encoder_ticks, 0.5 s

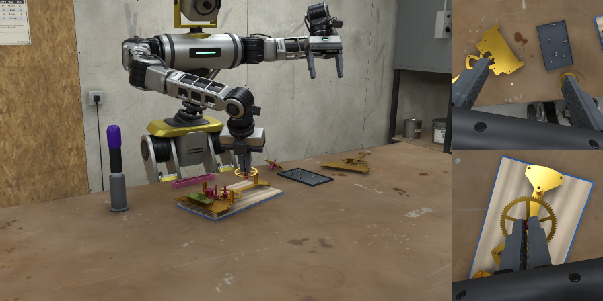R joints 83 17 -98 53 -65 83 -104, 513 -78 82, -30 28 -91, 69 73 -1, 5. L joints 91 77 -63 125 -87 92 34, 399 287 306, 41 -11 -90, -26 -97 0, 83. Torso joints 375. Base. Camera 1568 -701 450, -85 46 -25, 47 88 -1
2996,2238,928,2654,1307,2994,867,5,3087,2918,1329,3474,1053,3093,2438,83,375,0,0,2048

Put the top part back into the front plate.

2973,2233,924,2642,1298,2974,855,0,3087,2919,1329,3474,1053,3093,2438,83,375,0,0,2048
